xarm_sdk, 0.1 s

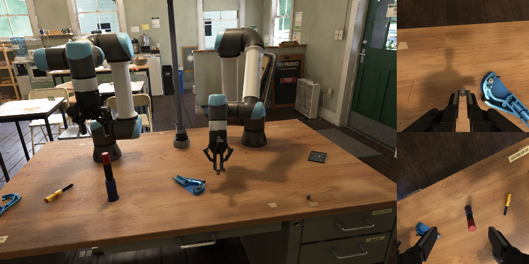R 553 -330 331, 1 0 -100, -42 -91 0, 85. L 479 119 107, 34 -8 -94, -11 -99 4, 13. Camera 1472 -83 659, -92 12 -37, 14 99 -4
right.set_servo_cartesian([552.7, -329.7, 330.9, -179.7, -0.4, -24.9])
right.set_gripper_position(848)
left.set_servo_cartesian([479.5, 119.0, 106.7, 177.5, -20.3, -5.6])
left.set_gripper_position(129)

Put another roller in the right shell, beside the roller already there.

left.set_servo_cartesian([473.3, 76.3, 97.2, 178.4, -25.7, -8.0])
left.set_gripper_position(0)
